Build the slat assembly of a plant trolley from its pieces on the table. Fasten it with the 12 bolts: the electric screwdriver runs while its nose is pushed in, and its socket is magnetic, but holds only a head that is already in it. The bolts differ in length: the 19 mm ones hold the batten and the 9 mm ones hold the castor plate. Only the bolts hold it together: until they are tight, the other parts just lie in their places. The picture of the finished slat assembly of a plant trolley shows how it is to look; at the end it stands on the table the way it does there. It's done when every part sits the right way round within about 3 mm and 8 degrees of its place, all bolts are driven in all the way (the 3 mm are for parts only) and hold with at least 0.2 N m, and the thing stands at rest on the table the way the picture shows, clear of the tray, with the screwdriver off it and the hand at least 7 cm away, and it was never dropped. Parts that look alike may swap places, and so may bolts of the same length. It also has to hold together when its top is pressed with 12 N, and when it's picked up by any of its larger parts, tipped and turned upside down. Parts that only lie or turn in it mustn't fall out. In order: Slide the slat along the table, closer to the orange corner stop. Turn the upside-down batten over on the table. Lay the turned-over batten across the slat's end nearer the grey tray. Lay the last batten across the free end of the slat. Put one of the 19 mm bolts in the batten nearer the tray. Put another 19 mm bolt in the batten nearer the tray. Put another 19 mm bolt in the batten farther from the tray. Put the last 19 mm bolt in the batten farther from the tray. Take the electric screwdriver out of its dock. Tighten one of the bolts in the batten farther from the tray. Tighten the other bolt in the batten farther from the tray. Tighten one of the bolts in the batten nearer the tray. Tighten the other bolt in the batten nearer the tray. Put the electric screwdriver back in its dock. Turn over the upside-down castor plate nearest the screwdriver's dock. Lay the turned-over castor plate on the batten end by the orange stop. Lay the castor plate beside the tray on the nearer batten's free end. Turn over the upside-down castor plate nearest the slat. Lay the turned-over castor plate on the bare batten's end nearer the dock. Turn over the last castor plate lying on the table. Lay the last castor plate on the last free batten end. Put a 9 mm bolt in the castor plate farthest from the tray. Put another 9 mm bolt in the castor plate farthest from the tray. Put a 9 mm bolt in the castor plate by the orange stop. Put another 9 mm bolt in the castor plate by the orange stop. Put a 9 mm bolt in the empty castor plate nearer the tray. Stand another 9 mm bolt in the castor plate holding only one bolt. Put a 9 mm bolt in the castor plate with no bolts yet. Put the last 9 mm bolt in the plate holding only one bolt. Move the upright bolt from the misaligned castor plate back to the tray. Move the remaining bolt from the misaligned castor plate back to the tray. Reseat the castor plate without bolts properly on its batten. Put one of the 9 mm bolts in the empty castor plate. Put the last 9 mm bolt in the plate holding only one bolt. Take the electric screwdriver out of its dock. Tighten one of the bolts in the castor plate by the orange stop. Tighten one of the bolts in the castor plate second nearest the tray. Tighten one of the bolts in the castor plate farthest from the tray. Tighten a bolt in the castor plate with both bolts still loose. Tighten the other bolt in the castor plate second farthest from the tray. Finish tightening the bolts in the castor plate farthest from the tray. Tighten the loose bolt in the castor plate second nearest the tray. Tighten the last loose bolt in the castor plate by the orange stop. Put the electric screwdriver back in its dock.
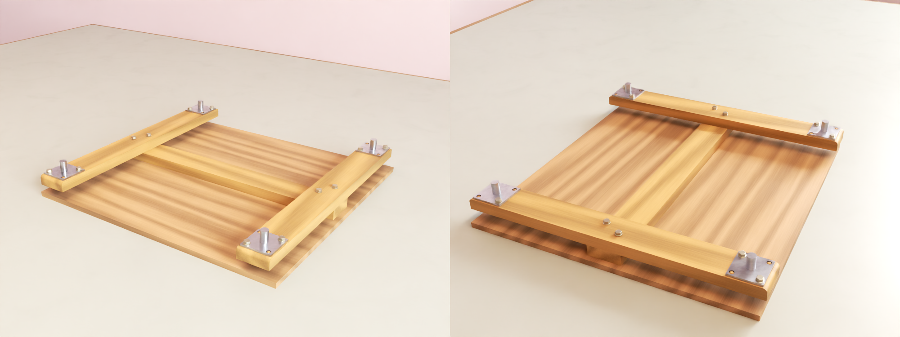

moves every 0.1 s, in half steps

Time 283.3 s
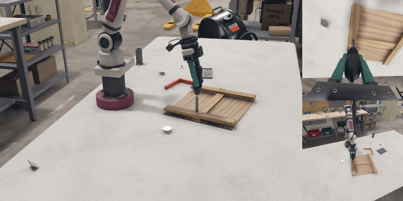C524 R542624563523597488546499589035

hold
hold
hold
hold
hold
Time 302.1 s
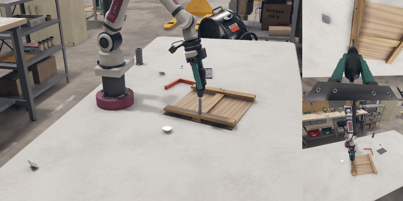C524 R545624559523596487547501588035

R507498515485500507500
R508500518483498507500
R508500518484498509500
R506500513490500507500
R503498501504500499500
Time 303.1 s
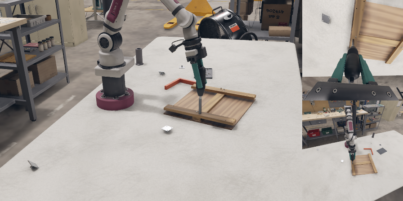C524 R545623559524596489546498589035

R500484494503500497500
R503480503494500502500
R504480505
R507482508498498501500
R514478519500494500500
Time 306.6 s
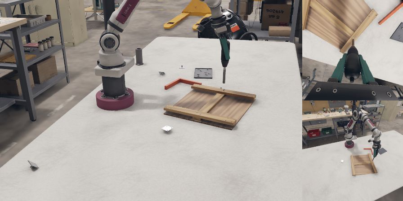C524 R579615617527596502496499600035

hold
hold
hold
hold
hold
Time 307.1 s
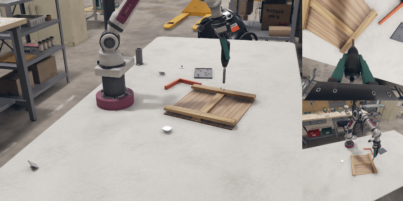C524 R579615617527596502496499600035

hold
hold
hold
hold
R500502500
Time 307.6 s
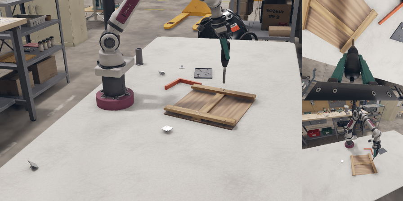C524 R579615617527596502496499600035

R502506499
R502512499
R501518502
R501520502
R502516499
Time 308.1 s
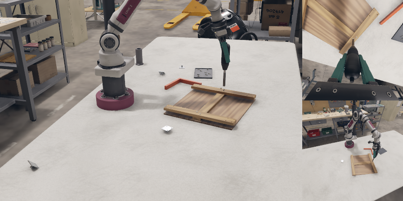C524 R579619617527596502496499600035

R501512497
R499508498
R498504501
hold
R500500500
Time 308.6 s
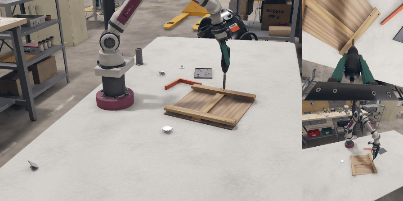C524 R579621617527596502496499600035

hold
hold
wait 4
R500500500
R500502500
R500504500
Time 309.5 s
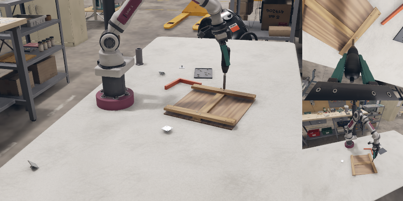C524 R579622617527596502496499600035

hold
R498506501
hold
R500506500500500500500
R500506500
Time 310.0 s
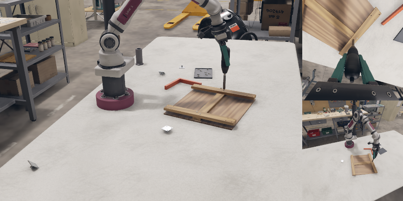C524 R579622617527596502496499600035

R500508500
R500508500
hold
R499508503
R501508502
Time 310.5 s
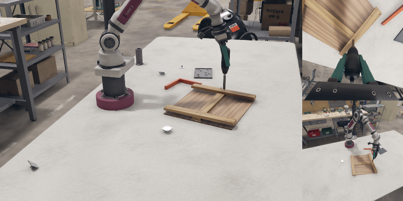C524 R579623617527596502496499600035

hold
hold
hold
hold
hold
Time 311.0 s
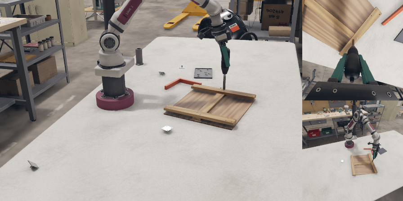C524 R579623617527596502496499600035

hold
hold
hold
hold
hold
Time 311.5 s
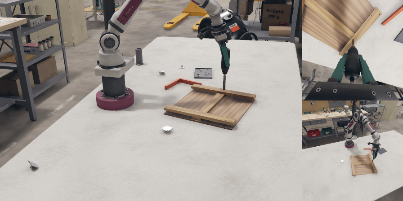C524 R579623617527596502496499600035

R501506502
hold
hold
R500504500
hold
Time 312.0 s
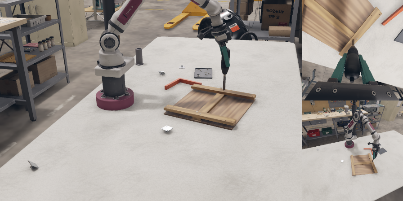C524 R579623617527596502496499600035

hold
R500506500
hold
hold
hold
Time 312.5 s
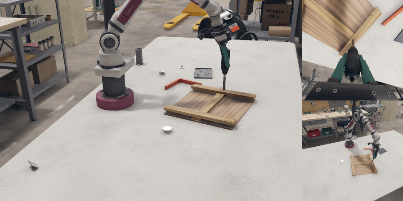C524 R579623617527596502496499600035

hold
hold
hold
hold
hold
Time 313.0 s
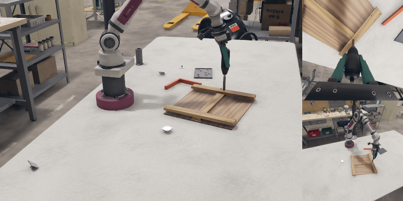C524 R579623617527596502496499600035

hold
hold
hold
hold
R502506499
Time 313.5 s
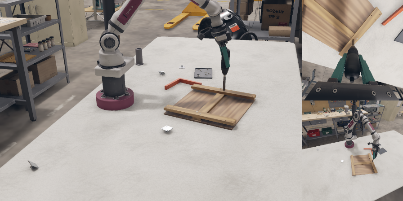C524 R579623617527596502496499600035

hold
hold
hold
hold
hold
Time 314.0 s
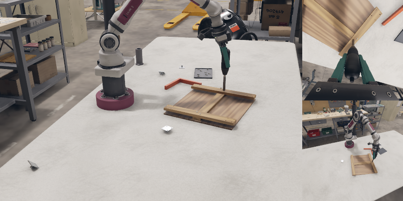C524 R579624617526596502496499600035

R501506502
hold
hold
R500504500
R500506500
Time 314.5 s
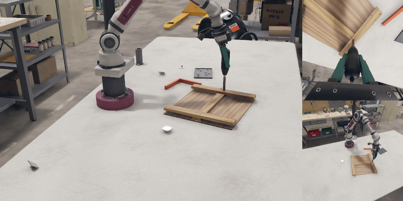C524 R579624617527596502496499600035

hold
hold
R500504500
hold
hold
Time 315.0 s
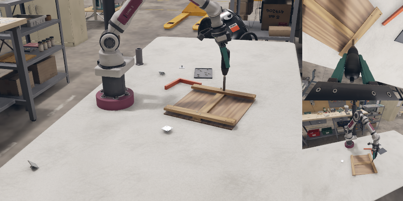C524 R579624617527596502496499600035

R500506500
hold
hold
hold
hold
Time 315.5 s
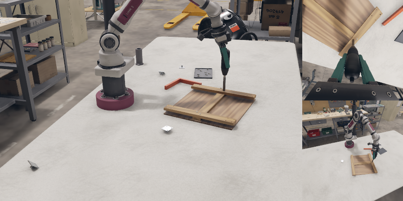C524 R579624617527596502496499600035

hold
hold
R500506500
hold
hold
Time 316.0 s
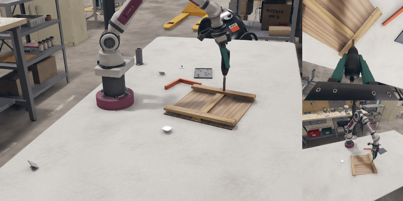C524 R579624617527596502494499600035

hold
hold
R501506502
hold
R500506500
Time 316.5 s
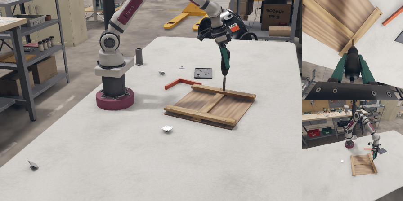C524 R579625617527596502496499600035

hold
hold
hold
hold
hold
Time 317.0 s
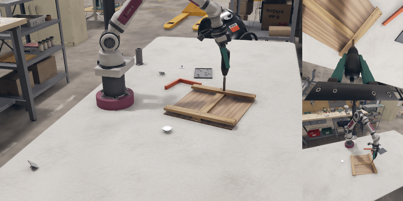C524 R579625617527596502496499600035

hold
hold
hold
hold
hold
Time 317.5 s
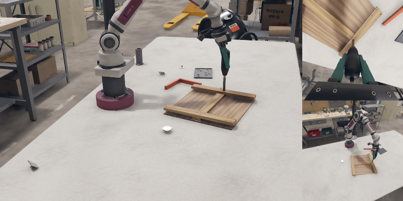C524 R579625617527596502496499600035

hold
R499504503
R499498504496500499500
R499496511489500499500
R499498517483500499500
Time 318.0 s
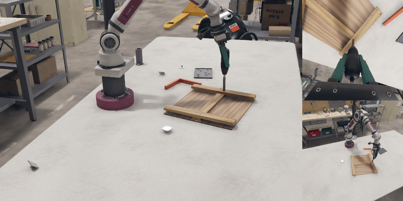C524 R579624618527596496496505600035

R498498521481500500500
R500498519482500502500
R500496513490500501500
R500494500504500499500
R501492489515500500500
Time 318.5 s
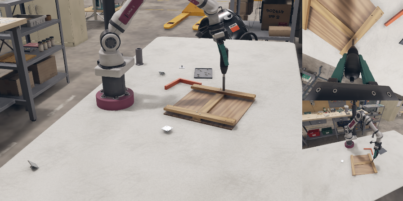C524 R579624621527596489496512599035

R500492481519500500500
R500494479519500500500
R502496479519500500500
R501492483515500500500
R501486496504500499500
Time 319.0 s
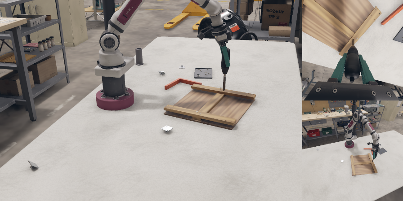C524 R579622616527596504496497600035

R499482504496500499500
R499482504
R497480505498498501500
R494476514500492500500
R490474522500488500500
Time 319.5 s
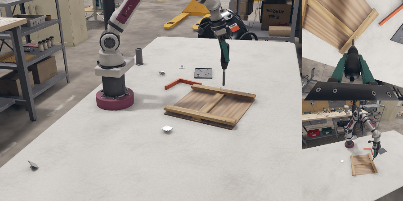C524 R578617619527596503492499600035

R490478520500488500500
R492486515500492500500
R496492508
hold
hold
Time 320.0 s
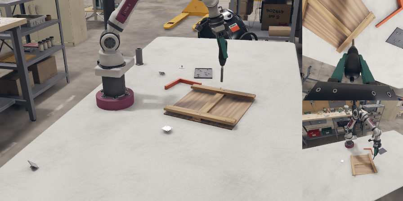C524 R577615621527596504487499599035

hold
hold
hold
hold
hold
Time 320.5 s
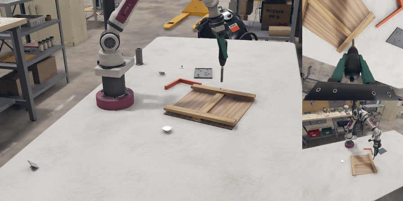C524 R577615621527596504487499599035

hold
hold
hold
hold
hold
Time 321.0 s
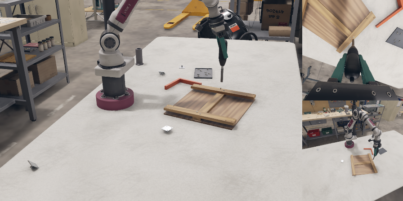C524 R577615621527596504487499599035

hold
hold
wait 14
R500502500
R498508501
R498514501
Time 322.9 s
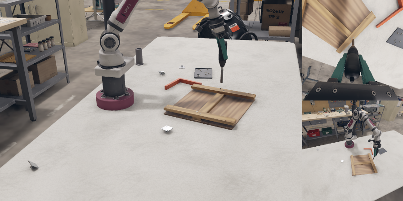C524 R577616621527596504487499599035

R499520503
R499524503
R498518501
R498510501
R498506501
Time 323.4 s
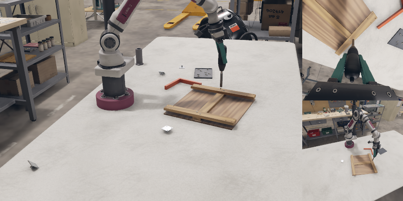C524 R576621622527596504487499599035

R498506501
R500504500
R500504500
R499506498
R499508498
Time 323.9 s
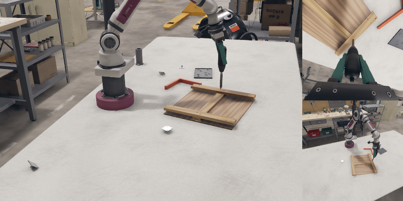C524 R576622622527596504487499599035

hold
R500508500
hold
hold
R501506502
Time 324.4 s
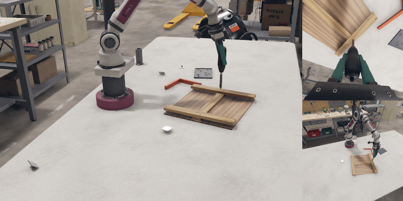C524 R576622622526596504487499599035

hold
R500506500
hold
hold
hold
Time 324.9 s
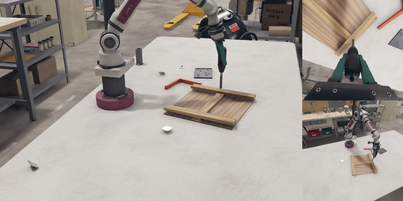C524 R576623622527596504487499599035

hold
hold
hold
R500504500
hold
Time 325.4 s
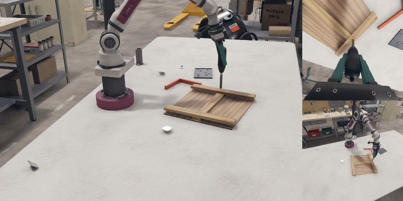C524 R576623622527596504487499599035

hold
R500506500
hold
hold
hold
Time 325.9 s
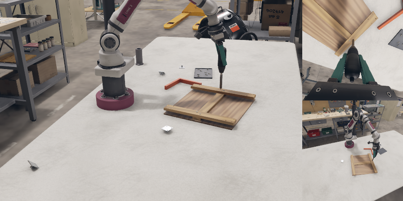C524 R576623622527596504487499599035

hold
hold
R502506499
hold
hold
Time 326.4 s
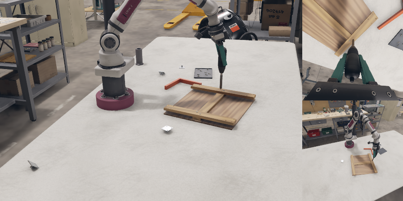C524 R576623621526596504487499599035

hold
hold
hold
hold
hold
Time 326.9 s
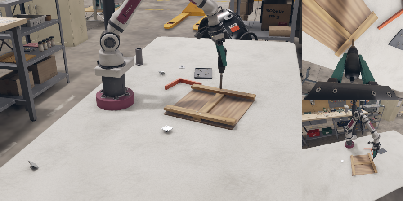C524 R576623621526596504487499599035

hold
R500506500
hold
hold
hold
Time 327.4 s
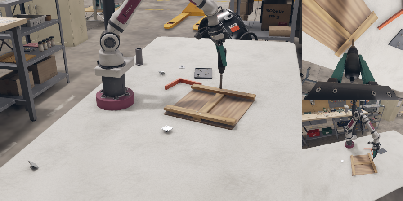C524 R576623622527596504487499599035

hold
hold
R500506500
hold
hold
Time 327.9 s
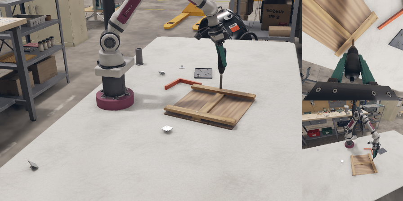C524 R576624622527596504487499599035

hold
hold
hold
hold
hold
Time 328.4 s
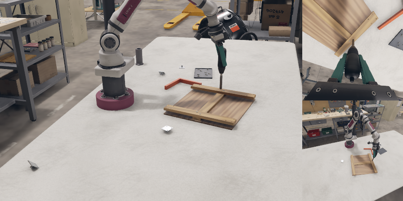C524 R576624622527596504487499599035

hold
hold
hold
hold
hold
